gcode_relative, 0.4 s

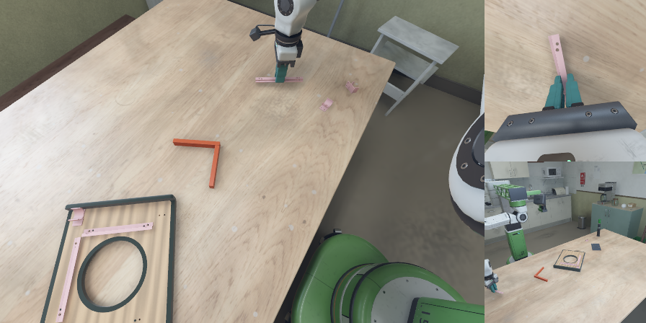R 676 -393 33, 0 0 -100, 56 -83 -1, 10. Base. Head -57 63. Camera 476 142 531, 24 -38 -89, -84 -54 0

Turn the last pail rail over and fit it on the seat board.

G91 G1 X6.8 Y31.6 Z34.3 A0.0 B0.0 C0.0 S9.3
